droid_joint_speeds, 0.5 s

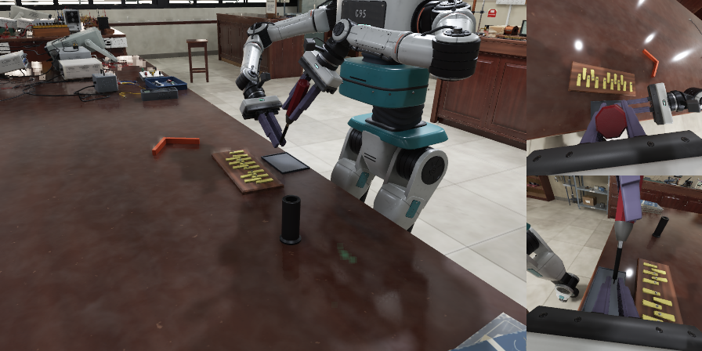R joints 71 47 -101 101 -55 35 -73, 403 -25 69, -7 79 -62, 100 8 0, 15. L joints 78 47 -83 135 -119 68 -79, 405 48 186, 38 -42 -83, 8 -87 48, 33. Torso joints 359. Base. Camera 973 1037 489, -40 -82 -40, -90 44 0

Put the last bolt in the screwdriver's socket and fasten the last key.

[0.03, 0.01, 0.00, 0.03, 0.00, 0.01, 0.03, 0.89, 0.09, 0.00, -0.03, 0.00, 0.06, -0.02, 0.02, 1.00, -0.013, 0.000, 0.000, 0.000]
